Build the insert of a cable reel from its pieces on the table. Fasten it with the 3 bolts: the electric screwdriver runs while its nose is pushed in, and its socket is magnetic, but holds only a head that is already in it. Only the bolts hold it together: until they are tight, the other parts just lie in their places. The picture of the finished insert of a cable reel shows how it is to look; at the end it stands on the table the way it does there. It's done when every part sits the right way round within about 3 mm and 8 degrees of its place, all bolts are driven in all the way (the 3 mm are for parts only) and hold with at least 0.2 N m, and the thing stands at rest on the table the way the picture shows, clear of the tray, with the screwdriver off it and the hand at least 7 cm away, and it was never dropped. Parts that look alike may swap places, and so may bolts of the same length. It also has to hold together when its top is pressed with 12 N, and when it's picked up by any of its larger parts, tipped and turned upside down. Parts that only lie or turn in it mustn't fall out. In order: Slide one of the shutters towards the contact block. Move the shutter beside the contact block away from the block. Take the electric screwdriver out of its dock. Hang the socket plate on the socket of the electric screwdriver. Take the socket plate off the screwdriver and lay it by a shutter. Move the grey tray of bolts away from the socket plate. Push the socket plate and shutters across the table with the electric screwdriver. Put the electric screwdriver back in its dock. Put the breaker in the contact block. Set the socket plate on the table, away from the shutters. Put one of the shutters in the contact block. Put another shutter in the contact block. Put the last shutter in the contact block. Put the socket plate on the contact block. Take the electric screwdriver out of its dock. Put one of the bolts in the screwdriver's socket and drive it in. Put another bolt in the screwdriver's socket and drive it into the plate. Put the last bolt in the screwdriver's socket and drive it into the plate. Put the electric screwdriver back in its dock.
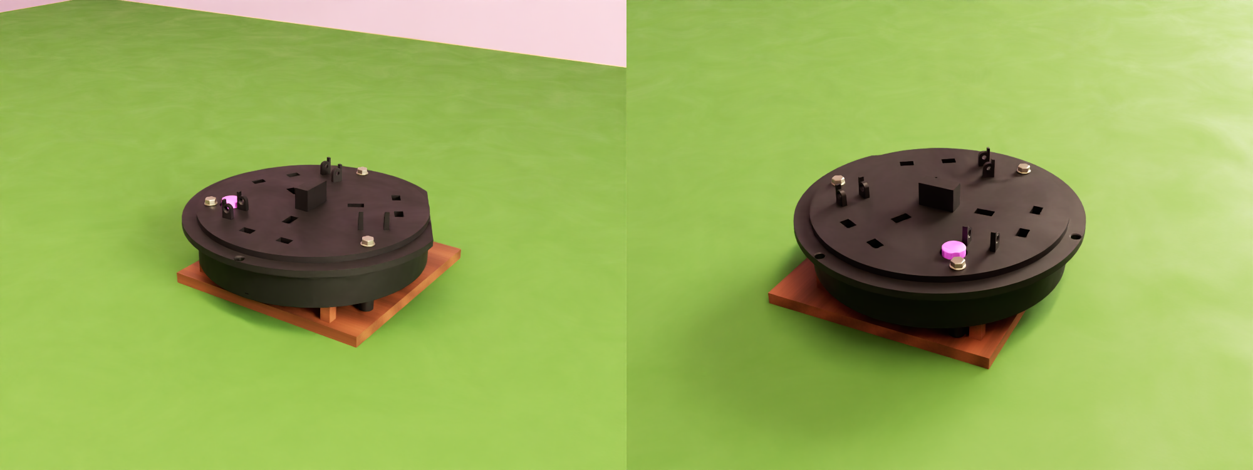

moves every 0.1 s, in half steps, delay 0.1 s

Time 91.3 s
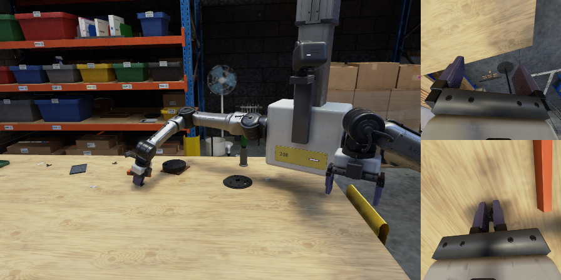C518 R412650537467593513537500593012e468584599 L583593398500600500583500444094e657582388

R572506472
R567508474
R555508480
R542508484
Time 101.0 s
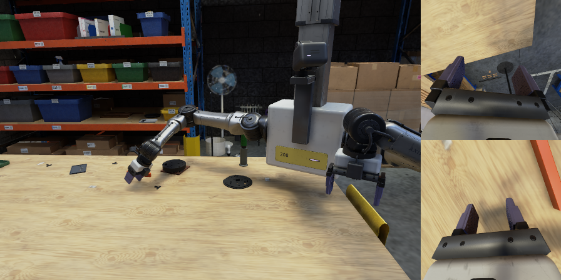C518 R398644538439578510548527583055e468583599 L584593398500600500583500444094e657582388

R395486542492506539500e496494493
R398482547493502540500 Le498504499
R402474550496498538500e496488491
R409480552499494535500 Le496508501
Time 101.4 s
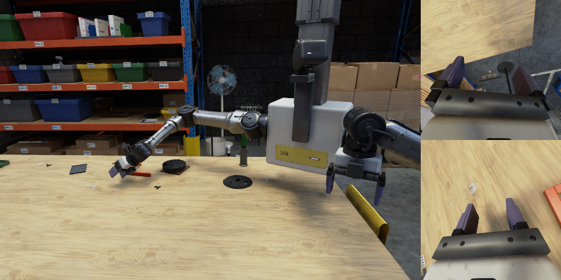C518 R376640548420559507540544581055e467583598 L584593398500600500583500444094e657582388

R414474558501490533500e494490490
R423478554504486530500 Le496508501
R431474558507484527500e495490488
R440486554511482522500 Le498506501
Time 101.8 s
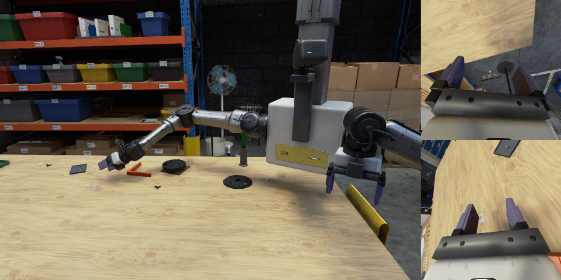C518 R360635559409541501523548585055e467583596 L584593398500600500583500444094e657582388

R445486560514480516500e493494486
R456500556516480509500 Le498508501
R462496566520480503500e493496486
R473514563520482495500 Le496508501
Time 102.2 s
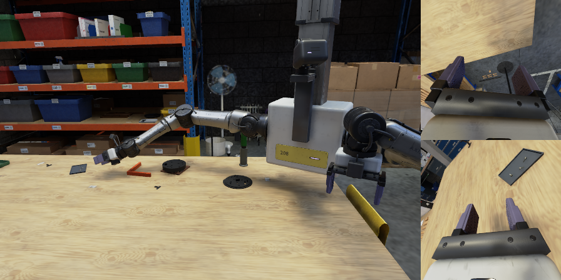C518 R350634572406535492507539592055e465583594 L584593398500600500583500444094e656583388

R480500561520486493500e494496490
R487506563522488489500 Le502494501
R494514567522492487500
R499516566521496485500
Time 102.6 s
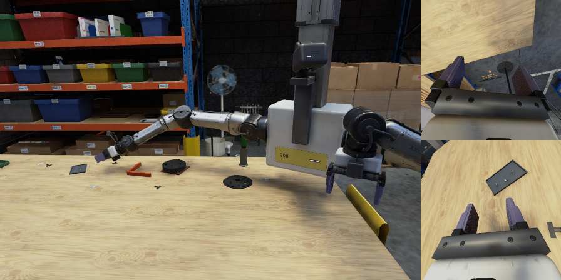C518 R347636585410543490500524597055e464584593 L584593398500600500583500444094e656583388

R501506565521498485500e496500493
R504508561521500485500
R505508557518502486500
R507504552516504488500e499504498
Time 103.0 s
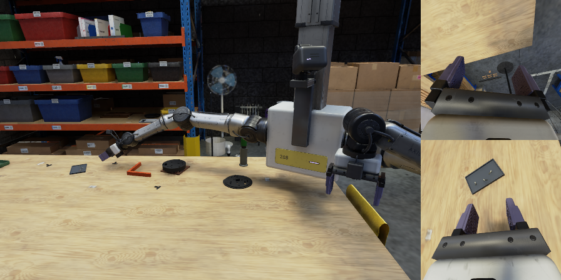C518 R348637598416553496501509600055e464584591 L584592398500600500583500444094e656583388

R508504546514504487500
R507502537511504490500
R505500528508504494500
R504502518505502495500
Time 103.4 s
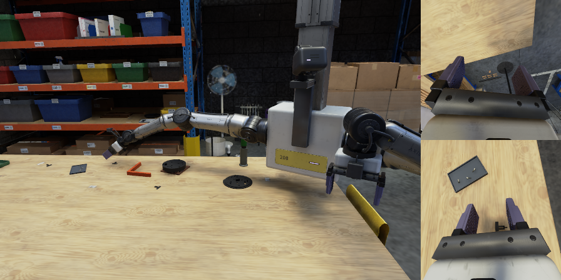C518 R350637607420559503505501600055e463585591 L584592398500600500583500444094e656583388

R502500509
hold
hold
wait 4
R500504500
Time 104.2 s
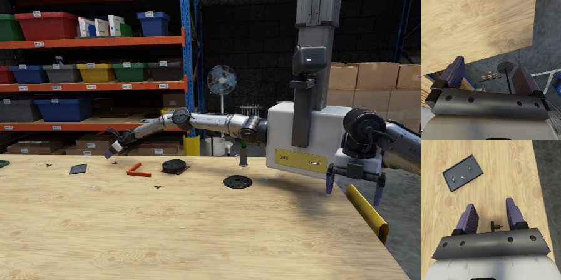C518 R350637608420560504505500600055e463586591 L584593398500600500583500444094e656583388

R500508500
R500512500
R500512500
R500512500
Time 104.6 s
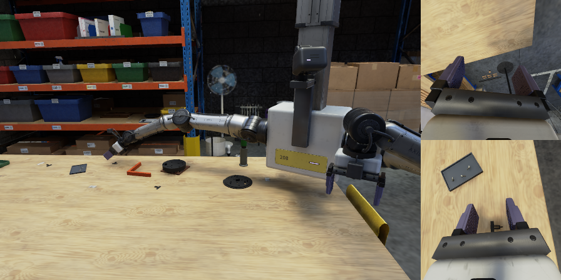C518 R350639608420560504505500600055e463587591 L584593398500600500583500444094e656583388

R500512500
hold
hold
hold
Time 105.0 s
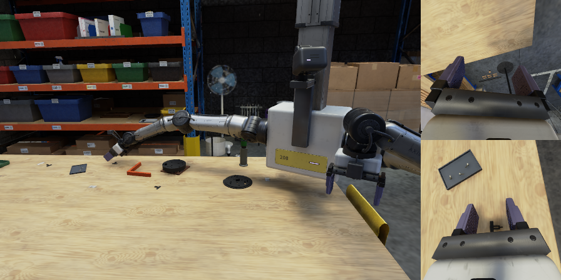C518 R350641608420560504505500600055e463589590 L584593398500600500583500444094e656583388

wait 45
R500502500500502500460
R501502498500504500460
R502504499500506500460
R502506501500510500500
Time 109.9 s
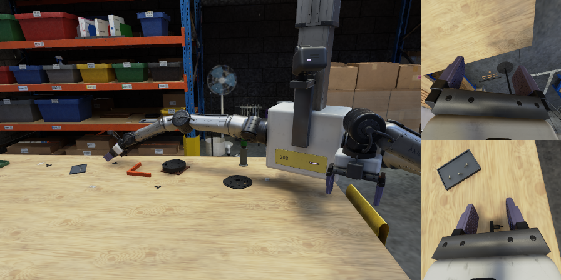C518 R350642608420560506507500600051e463587590 L584593398500600500583500444094e656583388

R503512503500514500461
R503514503500514500500
R503516503500512500500
R501516502501508498500
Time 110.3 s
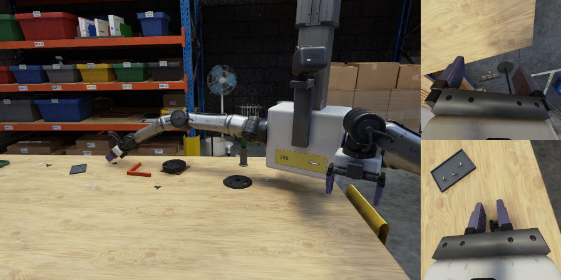C518 R351644608421560513517500599015e461585586 L584593398500600500583500444094e656583388

R502514501500506500500
R502512501
R500512500500500500500
R500510500
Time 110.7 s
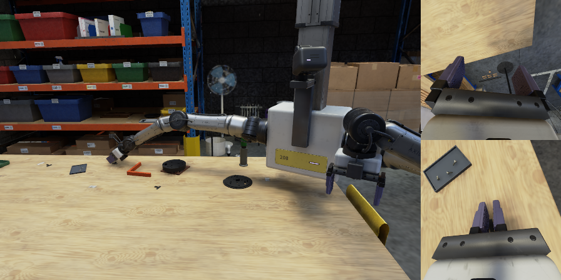C518 R351647608422560515519500598012e460587584 L584593398500600500583500444094e656583388

R500506500
R498500499
hold
hold
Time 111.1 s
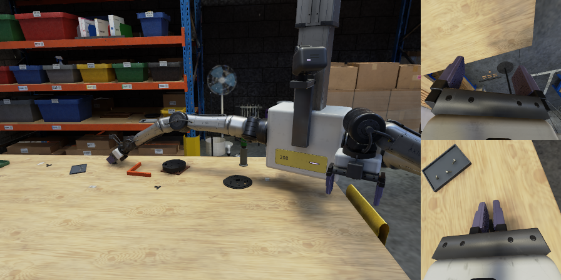C518 R351647608422560515519500598012e460587584 L584593398500600500583500444094e656583388

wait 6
R502502501
R502502499
R506502500499498498500
R510502501499496496500
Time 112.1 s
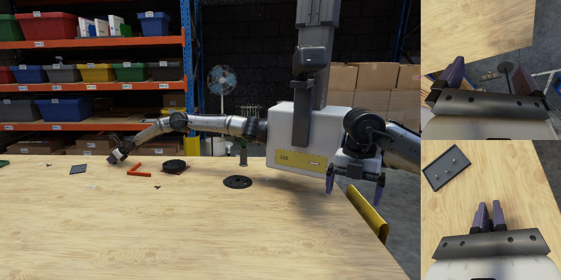C518 R351647608422560515519500598012e460587585 L584593398500600500583500444094e656583388

R512502501499494496500
R513504499500494494500
R513504497500494494500
R518506496500494494500
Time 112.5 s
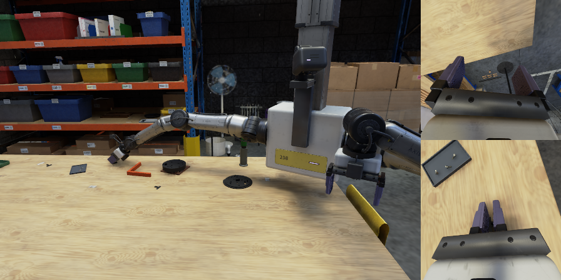C518 R353648608424563512515500599012e462585588 L583593398500600500583500444094e656583388

R518506496500492494500
R519506497498490491500
R521508497499490489500
R522508496499488487500
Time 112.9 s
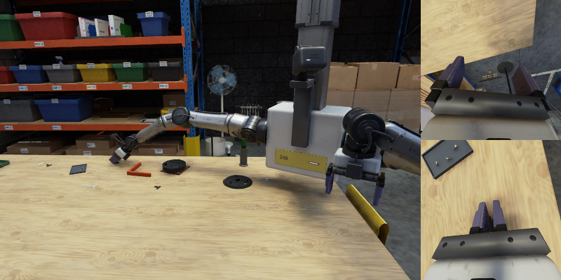C518 R356648608426567506509500600012e464583591 L583593398500600500583500444094e656583388

R526508495500484485500
R532510496501482482500
R540510498500480475500
R548512498502480469500
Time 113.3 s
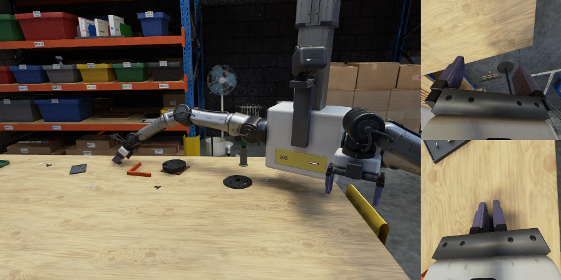C518 R361648607433574499497499600012e466580594 L583593398499600500583500444094e656583388

R560512502503482466500
R571512507504486462500
R576512510505490464500
R577510512504496470500
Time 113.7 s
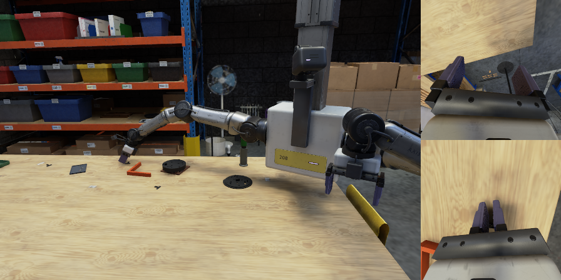C518 R372649607454589493485500599012e467573595 L583593398499600500583500444094e656583388

R575510512504498478500
R572508511502500486500
R572508509
R572508511
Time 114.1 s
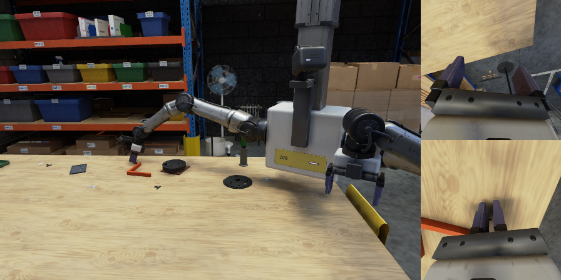C518 R386650610465594495484500599012e471562596 L583593398499600500583501444094e656583388

R574508511
R577508512
R580508511
R579508513
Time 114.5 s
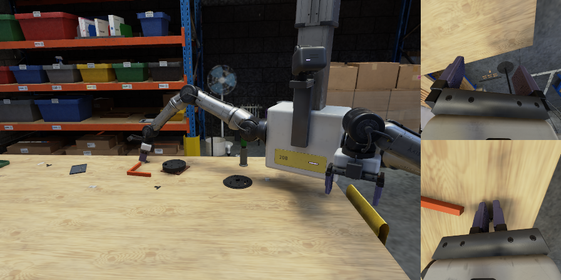C518 R400650612465594495484500599012e478552600 L583593398499600500583501444094e656583388

R579508513
R582508512
R575508512
R565508511
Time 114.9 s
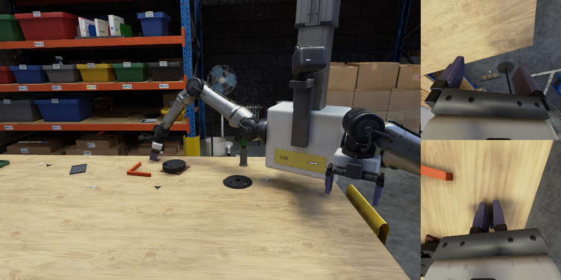C518 R415650614465594495484500599012e486545604 L583593398499600500583501444094e656583388

R553508510
R540508507
R526506505
R516504502501500496540
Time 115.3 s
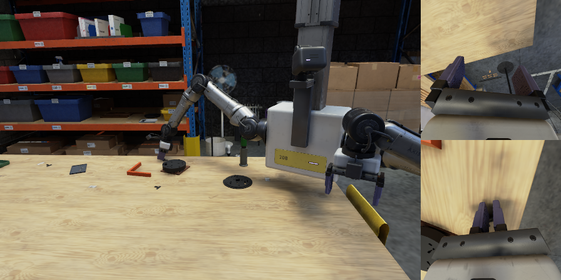C518 R423650616465594494484500599012e490543606 L583593398499600500583501444094e656583388

R508500502501500498540
R502494501500500500540
R499488502500500500538
R496480501
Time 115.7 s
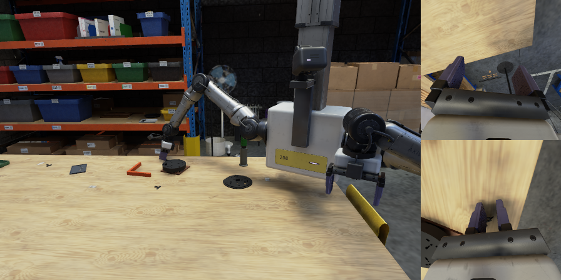C518 R425649616467594494484500599032e491542606 L584593398500600500583500444094e656583388

R496480499
R500482500
R502484501
R502486501
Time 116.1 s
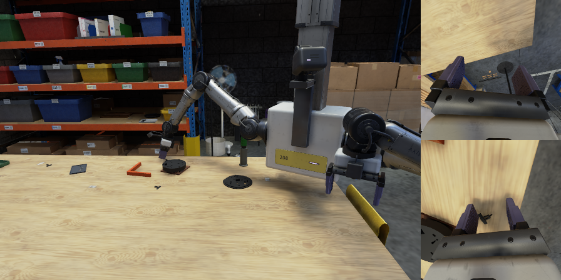C518 R425645616467594494484500599056e492539605 L584592398500600500583500444094e656583388

R500488500
R500492500
R502496501
R502498501
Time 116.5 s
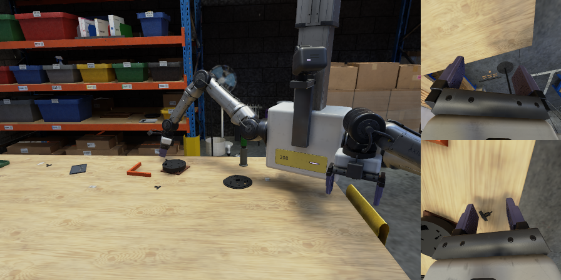C518 R425643616467594494484500599056e493538605 L584593398500600500583500444094e656583388

hold
hold
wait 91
R500494500 L500492500
R500478500e499478498 L500478500e500478500
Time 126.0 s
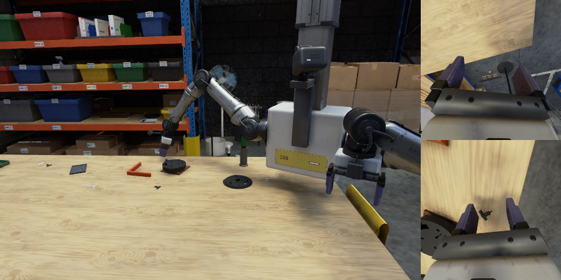C518 R426643616467594494484500599056e493537604 L584592398500600500583500444094e656583388

R500460500e498458499 L500462500e500460500
R498448499e498446501 L500450500e502446501
R498446499e498444501 L500446500e500444500
R500446500e498442501 L500444500e500444500
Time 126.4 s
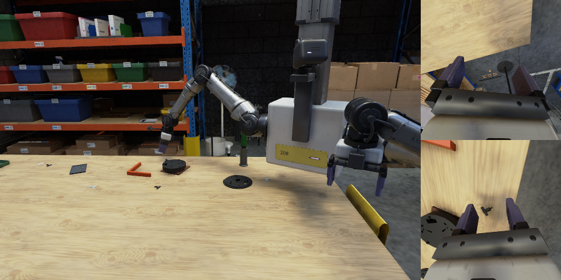C518 R425634616467594494484500599056e493528604 L584584398500600500583500444094e656573388

R500452500e497448503 L500450500e500450500
R500464500e497458505 L500464500
R500482500 L500482500
hold
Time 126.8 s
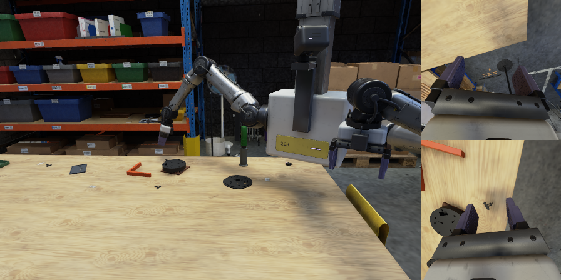C518 R425624616467594494484500599056e493519604 L584574398500600500583500444094e656564388

hold
hold
hold
hold
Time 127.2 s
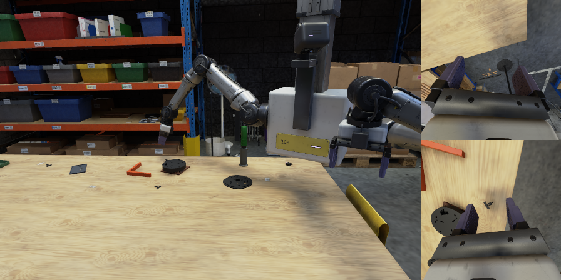C518 R425625616467594494484500599056e493520604 L584574398500600500583500444094e656564388

hold
B495498495
B485492484
B473485471
R499496512502500501500 B462479460
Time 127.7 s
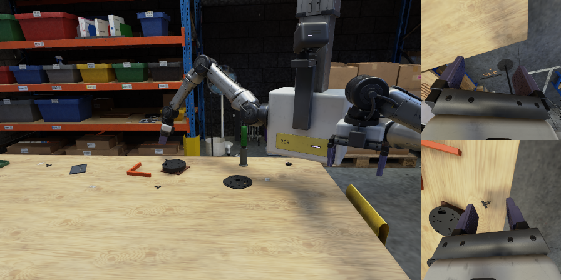C518 R429625624467594495487501599056e497520615 L581574401500600500581500441094e651564392

B454473451
B450467445
B449464442
B451463443
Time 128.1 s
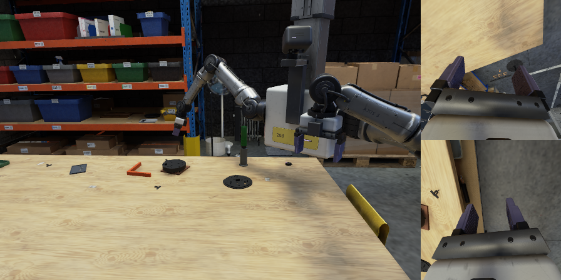C518 R448625672466594501502500600056e514520654 L565574430500600500571500430094e632564410

R502500501 B456464446
B464467453
B473473463
B482481476
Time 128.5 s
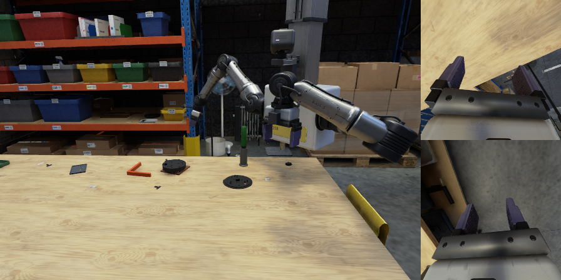C518 R471624719467594506517500599056e532520687 L550575461500600500560500420094e614564429

B492491489
hold
hold
hold
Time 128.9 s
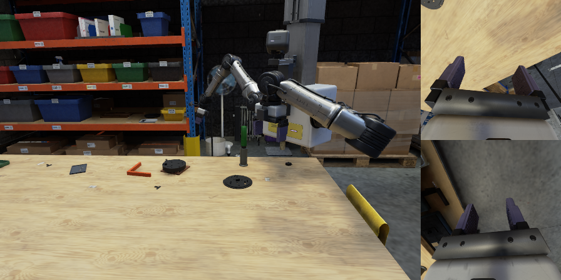C518 R476625727467594507520500598056e534520692 L547574467500600500557500418094e611564432

hold
hold
hold
hold
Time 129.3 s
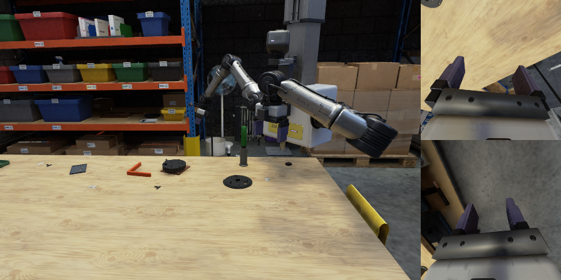C518 R476625727467594507520500598056e534519692 L547574467500600500557500418094e611564432

hold
hold
hold
hold
